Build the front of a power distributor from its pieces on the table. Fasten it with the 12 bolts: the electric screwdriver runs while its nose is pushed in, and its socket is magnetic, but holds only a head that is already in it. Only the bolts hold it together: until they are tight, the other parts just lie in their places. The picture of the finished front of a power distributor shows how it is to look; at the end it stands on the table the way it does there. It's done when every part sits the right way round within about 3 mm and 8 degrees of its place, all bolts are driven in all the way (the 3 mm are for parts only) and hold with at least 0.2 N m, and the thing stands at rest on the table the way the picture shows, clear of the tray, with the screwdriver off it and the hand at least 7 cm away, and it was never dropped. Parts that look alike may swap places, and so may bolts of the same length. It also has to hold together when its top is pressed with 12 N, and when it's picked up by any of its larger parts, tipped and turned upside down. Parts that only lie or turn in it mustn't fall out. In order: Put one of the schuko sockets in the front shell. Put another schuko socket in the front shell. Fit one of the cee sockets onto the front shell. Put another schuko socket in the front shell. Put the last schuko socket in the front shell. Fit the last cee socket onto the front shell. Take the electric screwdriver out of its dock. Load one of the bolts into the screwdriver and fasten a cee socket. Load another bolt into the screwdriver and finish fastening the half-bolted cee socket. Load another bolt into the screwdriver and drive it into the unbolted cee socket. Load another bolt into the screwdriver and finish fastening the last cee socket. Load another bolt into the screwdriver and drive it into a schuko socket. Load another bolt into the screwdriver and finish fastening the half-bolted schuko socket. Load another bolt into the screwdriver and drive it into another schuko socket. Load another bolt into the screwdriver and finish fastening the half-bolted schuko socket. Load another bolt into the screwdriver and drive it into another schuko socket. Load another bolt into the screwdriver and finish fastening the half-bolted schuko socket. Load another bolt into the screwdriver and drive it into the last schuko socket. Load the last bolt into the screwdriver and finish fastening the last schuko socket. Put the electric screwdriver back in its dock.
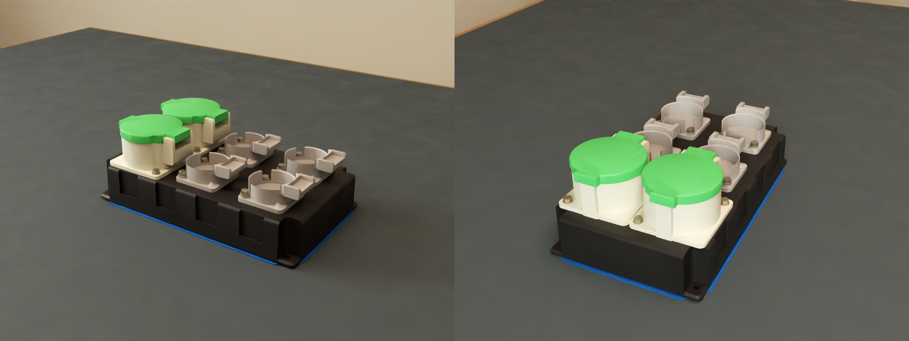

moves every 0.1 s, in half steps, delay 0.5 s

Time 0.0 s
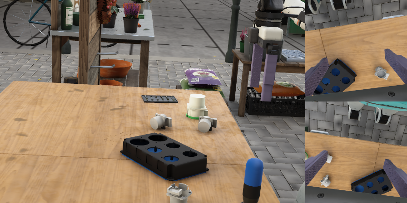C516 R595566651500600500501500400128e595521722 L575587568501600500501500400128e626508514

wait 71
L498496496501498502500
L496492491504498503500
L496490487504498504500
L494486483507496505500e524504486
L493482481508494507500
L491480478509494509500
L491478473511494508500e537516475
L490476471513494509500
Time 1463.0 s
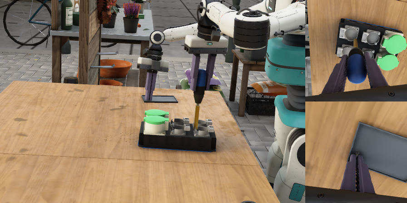C516 R505654775491597479594515529003e583569791 L544607651496599511405499469036e565546570

R500476496499498503500
R499466489499494507500
R505468478499488512500
R507474465498482514500
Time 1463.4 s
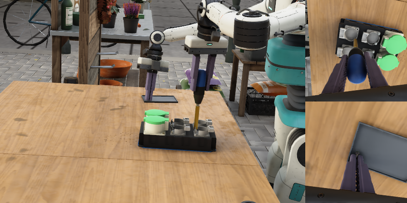C516 R505654775491597479594515529003e583569791 L544607651496599511405499469036e565547570

R507478456498478519500
R509480451498476523500 L502512499
R513484449499474525500
R511486450499474525500
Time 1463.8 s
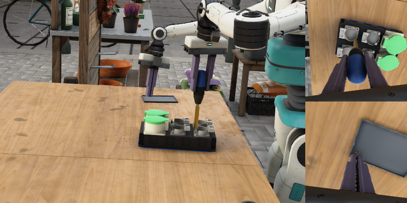C516 R505648773488597479593518532003e585568794 L544608651496599511405500469036e565547570

R510488448501476524500
R510490448502476526500 L504512498
R511490450503476525500
R511490450504476527500
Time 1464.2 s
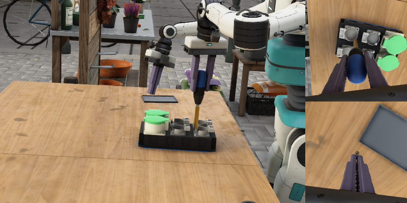C516 R507643764477594476582532547003e592568801 L544608651496599511405500469036e565547570

R511492450504476527500 L502512499
R512494452506476526500
R512494452508478525500e513504505 L502512499
R510494448507480528500
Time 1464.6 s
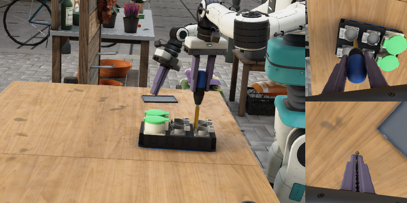C516 R510641752464589472564546562003e599569805 L544608651496599511405499469036e565547570

R512496447509480527500
R513496449510480529500 L504514498
R511496450510480529500 L504512498
R511498450512480528500
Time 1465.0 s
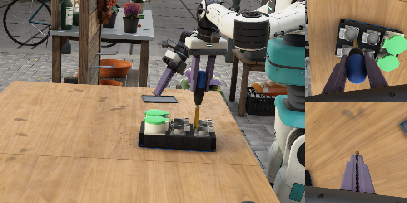C516 R512639742452582468542553574003e604571806 L544608651496599511405499469036e565547570

R513498449513482527500
R514498451514484529500
R512498452514484529500
R512500452514484529500
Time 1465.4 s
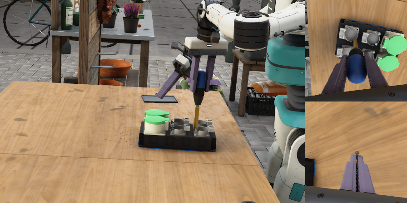C516 R515638731441573466519554582003e607574806 L544608651496599511405500469036e565547570

R512502452514486529500
R512502452515486530500
R511502450517488530500
R513504449519488529500
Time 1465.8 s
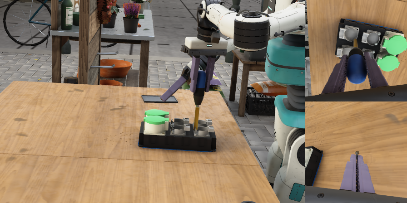C516 R518637720431563464496546588003e609580803 L544608651496599511405499469036e565547570

R514506451519490529500
R514508451519490529500
R508508454518492527500
R503506456515492526500
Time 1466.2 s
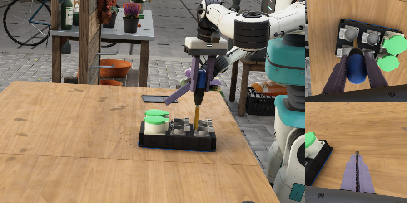C516 R521637709423551462477533592003e613589797 L544608651496599511405499469036e565547570

R491506460512494521500
R481504467509496513500
R478502478505498506500
R480502487
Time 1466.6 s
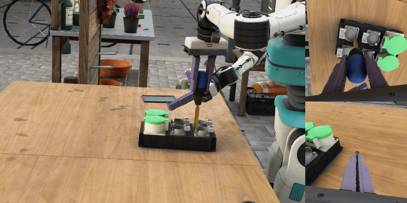C516 R524639698416539463465513593003e617598788 L544608651496599511405499469036e565547570

R486500494
hold
hold
hold
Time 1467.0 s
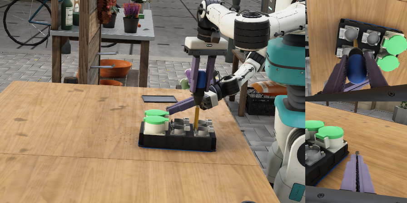C516 R521640690413530462461501592003e618604780 L544608651496599511405499469036e565547570

R500502500
hold
L502512499
L502510499
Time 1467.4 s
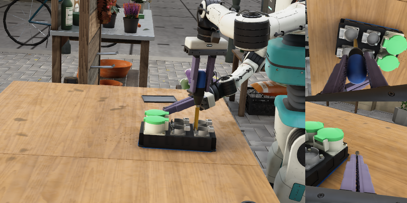C516 R519640689413530462460500592003e615604778 L544608651496599511405499469036e565547570

L502504499
L502496499
R500500500 L502490499500500500500
L502484499
L500476500
L500478500
L500486500
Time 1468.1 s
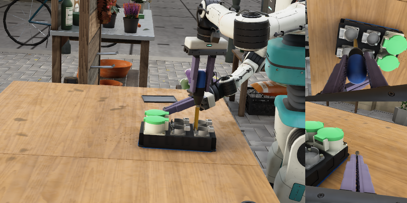C516 R519640689413531462460500592003e616604778 L544608651496599511405500469036e565547570

hold
L501496502
hold
hold
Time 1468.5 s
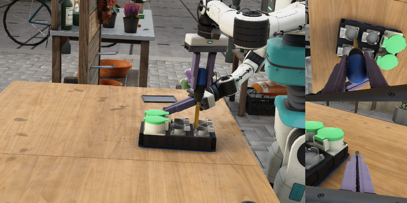C516 R519640689413531462460500592003e616604778 L544605651496599511405500469036e565546570

hold
hold
hold
hold
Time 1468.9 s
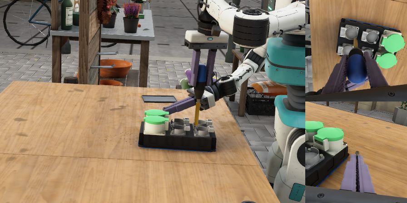C516 R519640689413531462460500592003e616604778 L544603651496599511405500469036e564545570

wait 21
L500492500
L500482500
L495468507
L487456518
L476456537
L465462555
L455470571
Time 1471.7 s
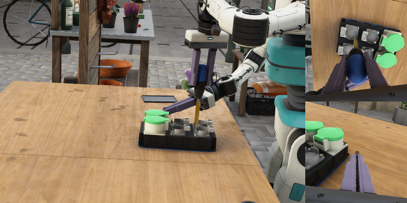C516 R519640689413531462460500592003e616604778 L544602651496599511405500469036e564545570

L450478579
L449490581
L447498582
L447504582
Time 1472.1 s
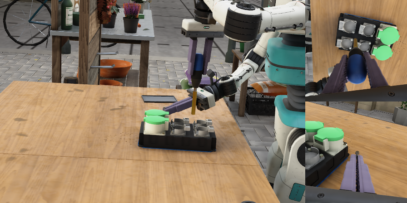C516 R519640689413531462461500592003e616604778 L540594657496599511405500469036e560542575

L448510579
L457518566
L467524550503500501500
L480522528
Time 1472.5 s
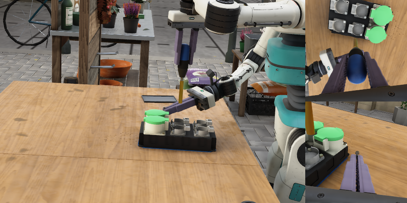C516 R519640689413531462461500592003e616604778 L529591674497599511405500469036e549540592

L490516512
L496508502
L500502500
hold
